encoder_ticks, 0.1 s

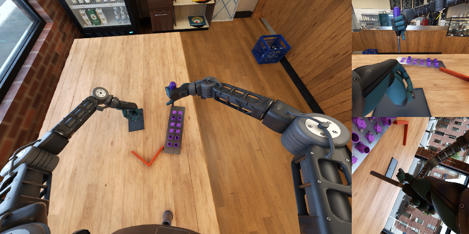R joints 83 22 -106 72 -2 37 -3, 608 106 195, 59 74 -31, -79 61 -5, 0, tips 66 95 79, 21 30 72, 5 27 64, -12 29 62. L joints 34 51 -44 75 115 -79 -50, 467 273 54, -47 -34 -82, -46 88 -11, 0, tips 17 -40 106, 20 -52 108, 7 -45 63, -10 -43 56. Torso joints 328. Base. Head 7 66. Camera 219 7 709, 41 5 -91, 12 -99 0
2989,2294,846,2871,2027,2464,2019,0,66,95,79,21,30,72,5,27,64,-12,29,62,2437,2634,1542,2906,3361,1152,1478,0,17,-40,106,20,-52,108,7,-45,63,-10,-43,56,328,0,0,2048,2128,2794

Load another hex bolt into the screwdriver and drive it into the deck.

2979,2299,864,2894,2032,2450,2008,0,64,96,79,21,30,67,5,30,60,-12,32,57,2374,2655,1586,2914,3432,1209,1523,0,18,-45,103,20,-47,105,7,-45,63,-10,-43,56,328,0,0,2048,2127,2794
